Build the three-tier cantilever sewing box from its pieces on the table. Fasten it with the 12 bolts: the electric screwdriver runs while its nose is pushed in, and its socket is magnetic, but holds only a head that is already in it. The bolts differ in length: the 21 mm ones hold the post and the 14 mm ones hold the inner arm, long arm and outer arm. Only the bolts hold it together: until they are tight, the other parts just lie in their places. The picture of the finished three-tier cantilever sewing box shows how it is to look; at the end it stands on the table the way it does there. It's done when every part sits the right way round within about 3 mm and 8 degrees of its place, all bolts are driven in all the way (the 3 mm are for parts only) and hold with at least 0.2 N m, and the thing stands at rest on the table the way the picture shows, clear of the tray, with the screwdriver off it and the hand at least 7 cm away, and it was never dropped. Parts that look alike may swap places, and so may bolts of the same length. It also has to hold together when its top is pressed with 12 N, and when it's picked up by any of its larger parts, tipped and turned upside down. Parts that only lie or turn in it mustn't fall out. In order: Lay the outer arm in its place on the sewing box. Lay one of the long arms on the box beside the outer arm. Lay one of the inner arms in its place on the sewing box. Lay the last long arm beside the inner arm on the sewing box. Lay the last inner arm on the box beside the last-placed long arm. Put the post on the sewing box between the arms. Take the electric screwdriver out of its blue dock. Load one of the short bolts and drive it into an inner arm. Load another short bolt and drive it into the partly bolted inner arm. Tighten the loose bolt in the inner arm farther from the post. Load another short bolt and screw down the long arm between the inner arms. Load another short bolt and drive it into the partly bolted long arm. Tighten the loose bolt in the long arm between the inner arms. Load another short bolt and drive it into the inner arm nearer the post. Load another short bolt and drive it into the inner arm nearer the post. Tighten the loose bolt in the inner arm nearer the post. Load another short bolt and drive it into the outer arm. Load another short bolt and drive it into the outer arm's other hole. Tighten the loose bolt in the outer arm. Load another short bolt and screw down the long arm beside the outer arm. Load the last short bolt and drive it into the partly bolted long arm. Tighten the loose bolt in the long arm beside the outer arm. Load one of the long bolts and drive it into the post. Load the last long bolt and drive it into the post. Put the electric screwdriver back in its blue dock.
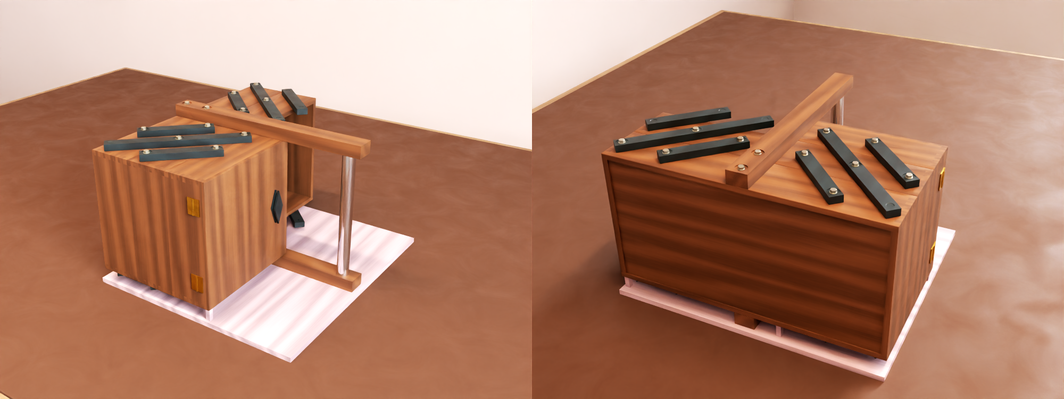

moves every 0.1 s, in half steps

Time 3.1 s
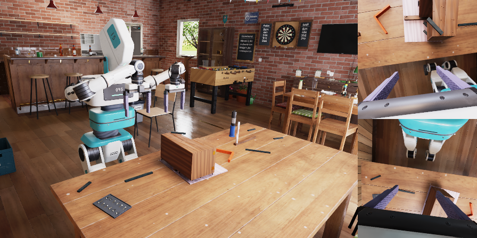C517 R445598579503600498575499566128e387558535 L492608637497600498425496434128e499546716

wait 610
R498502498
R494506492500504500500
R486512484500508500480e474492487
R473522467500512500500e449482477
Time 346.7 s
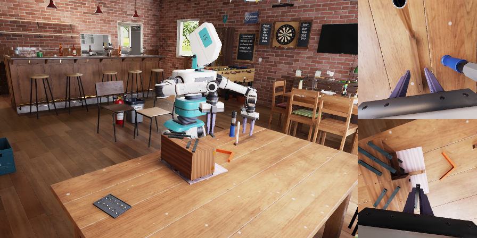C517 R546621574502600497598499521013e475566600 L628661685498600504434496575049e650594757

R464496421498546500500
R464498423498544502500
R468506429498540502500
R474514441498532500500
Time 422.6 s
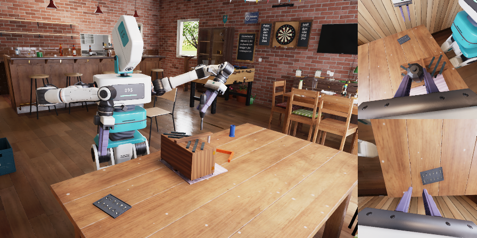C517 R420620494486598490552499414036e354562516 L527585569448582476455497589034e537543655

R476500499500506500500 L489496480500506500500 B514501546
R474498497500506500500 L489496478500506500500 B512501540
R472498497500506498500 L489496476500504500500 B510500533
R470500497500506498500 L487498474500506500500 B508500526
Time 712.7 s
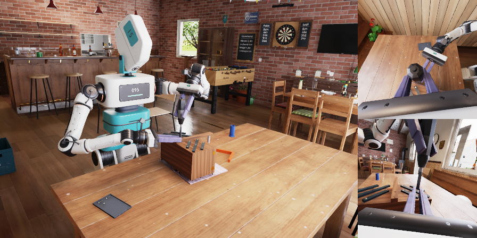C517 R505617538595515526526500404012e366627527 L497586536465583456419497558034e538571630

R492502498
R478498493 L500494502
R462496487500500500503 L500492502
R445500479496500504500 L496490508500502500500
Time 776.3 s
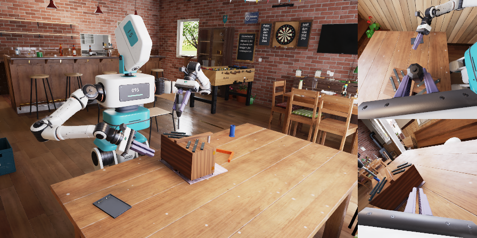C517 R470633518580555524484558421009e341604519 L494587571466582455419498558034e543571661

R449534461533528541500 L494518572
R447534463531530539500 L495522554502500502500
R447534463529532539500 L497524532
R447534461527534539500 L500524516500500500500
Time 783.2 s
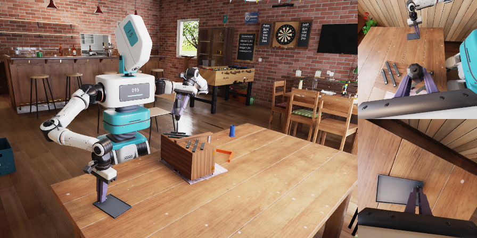C517 R415671483491599512418486555009e356600511 L493596582465582455418497558034e541574678

R498512500500500502503
R500508500498500502503 L500500502
R500504500500500500503 L500500502
R500502500500500500496 L500500500
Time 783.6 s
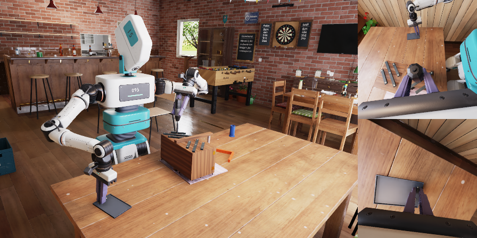C517 R415672483490599511418485555012e357601511 L493597582465582455418498558034e541574678

hold
hold
R500502502498500498500
R500500500496502494500
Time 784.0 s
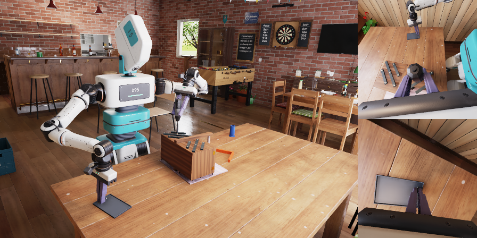C517 R415673483491599510418487556005e357601511 L493597582465582455418497558034e541574678

R500502500494506490500
R500504500490508486500
R500506500490506486500
R502508500494504490494
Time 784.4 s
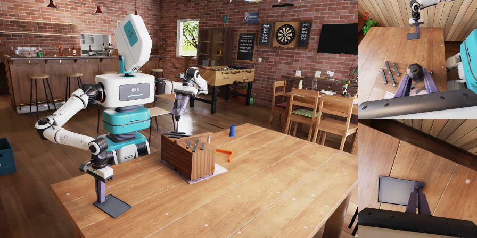C517 R415672483501600504420498560006e350600513 L493597582465582455418498558034e541574678

R502510500
hold
R500512500500502500500
hold
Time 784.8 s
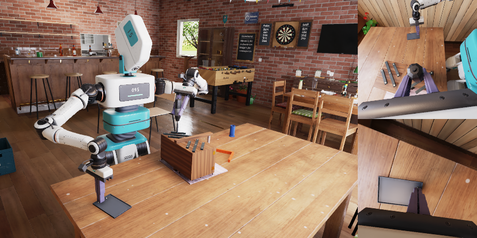C517 R414672483501600504420498560002e349599513 L493597582465582455418498558034e541574678

R504510498
hold
hold
hold
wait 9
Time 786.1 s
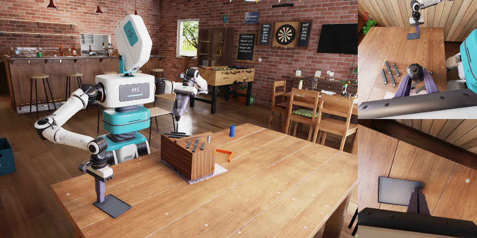C517 R414672483500600504420498561002e349600513 L493597582466582455418498558034e541574678

Re498516508 Le502528482
hold
hold
L500500500
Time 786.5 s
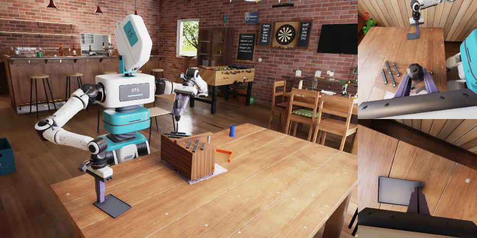C517 R414672483500600504420498561002e349601513 L493597582465582455418498558034e541578676

L500504500
L500508498
L500508498
L500508498
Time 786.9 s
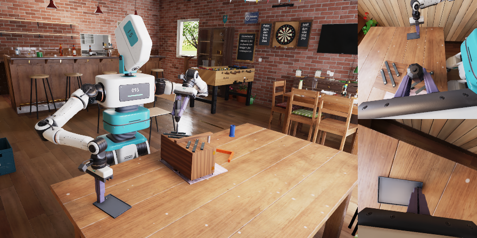C517 R414672483500600504420498561002e349601513 L493598582466582454418498558034e541578677

L500508498
L500508498
L500508498
hold
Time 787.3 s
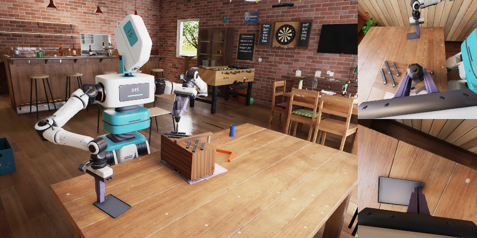C517 R414672483501600504421498561002e349601513 L493599582466582454418498558034e541579677

hold
hold
hold
L500508498
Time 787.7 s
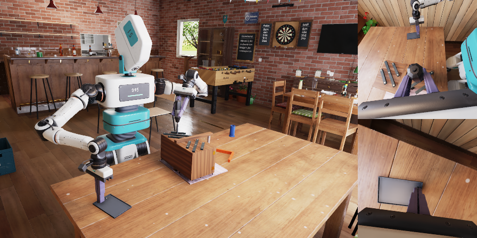C517 R414672483501600504421498561002e349601513 L493599582466582454418498558034e541579677

hold
hold
hold
hold
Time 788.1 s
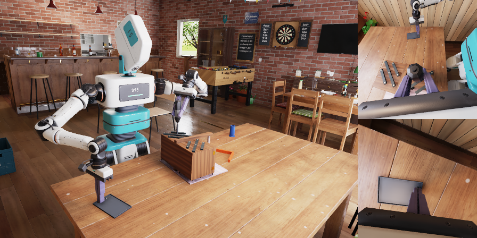C517 R414672483501600504421498561002e349601513 L493599582466582454418498558034e541579677

hold
L500508498
hold
hold
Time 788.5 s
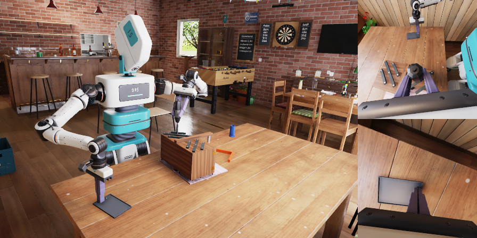C517 R414672483501600504421498561002e349601513 L493599582466582454418498558034e541579677

hold
hold
L500508498
hold
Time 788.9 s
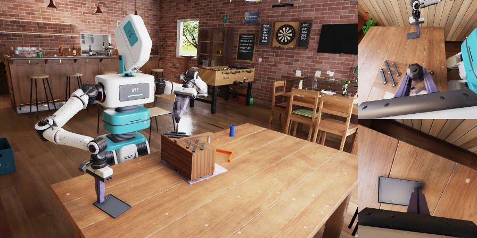C517 R414672483501600504421498561002e349601513 L493599582466582454418498558034e541579677

hold
hold
L500508498
hold
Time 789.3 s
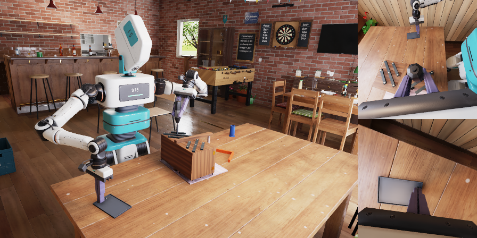C517 R414672483501600504421498561002e349601513 L493599582466582454418498558034e541579677

hold
hold
L500508498
hold
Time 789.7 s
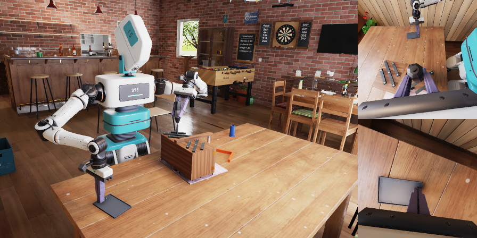C517 R414672483501600504421498561002e349601513 L493599582466582454418498558034e541579677

hold
L500508498
hold
hold
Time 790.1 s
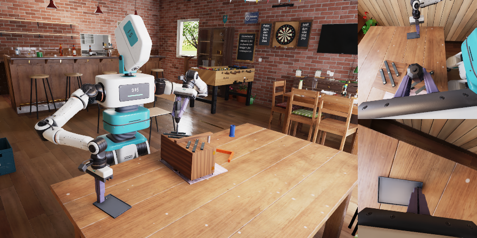C517 R414672483501600504421498561002e349601513 L493600582466582454418498558034e541579677

L500508498
hold
hold
L500508498
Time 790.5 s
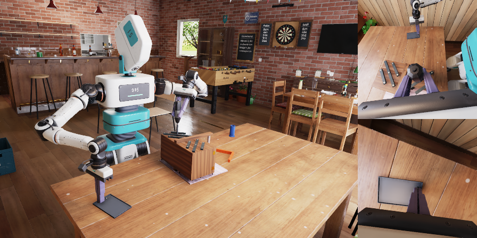C517 R414672483501600504421498561002e349601513 L493600582466582454418498558034e541579677

hold
hold
L500508498
hold
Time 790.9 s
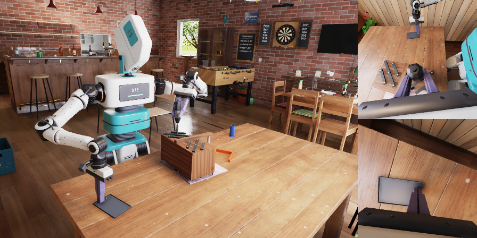C517 R414672483501600504421498561002e349601513 L493600582466582454418498558034e541579677

hold
L500508498
hold
L500510500
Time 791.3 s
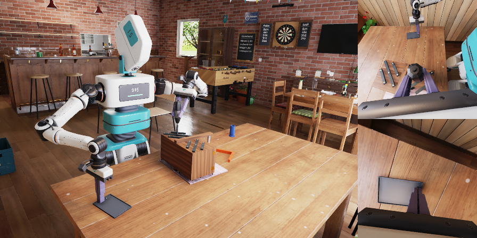C517 R414672483501600504421498561002e349601513 L493600582466582454418498558034e541579677

hold
hold
L500508498
hold
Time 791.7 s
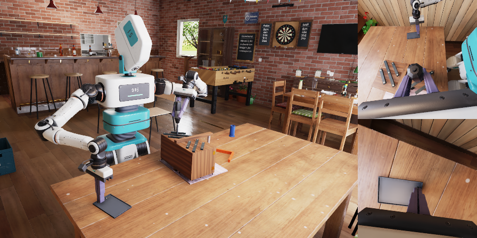C517 R414672483501600504421498561002e349601513 L493600582466582454418498558034e541579678

hold
hold
hold
hold
